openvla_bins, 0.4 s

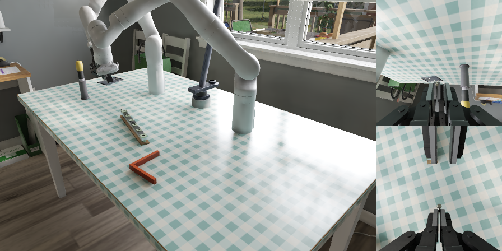R -421 -256 1450, 27 96 9, -91 28 -29, 2. L -392 -239 1355, -19 34 92, -92 28 -29, 15. Camera 1339, -1 -90 -44

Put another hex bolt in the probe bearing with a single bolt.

134 134 103 122 130 125 0 128 128 128 128 128 128 45
